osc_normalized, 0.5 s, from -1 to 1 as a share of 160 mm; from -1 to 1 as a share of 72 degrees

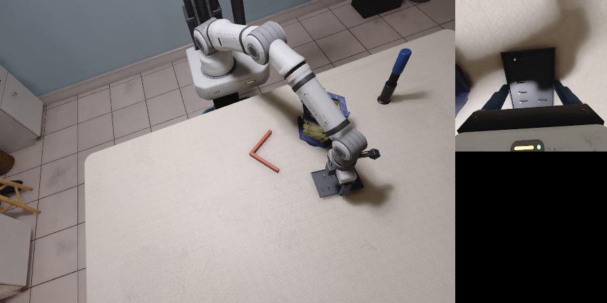R 719 264 22, 0 0 -100, 100 -7 0, 96. Base. Camera 1062 -42 937, -53 -2 -85, 23 96 -17

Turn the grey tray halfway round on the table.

[-0.003, 0.000, 0.001, -0.003, -0.005, 0.409, -0.49, 0.000, 0.000, 0.000]
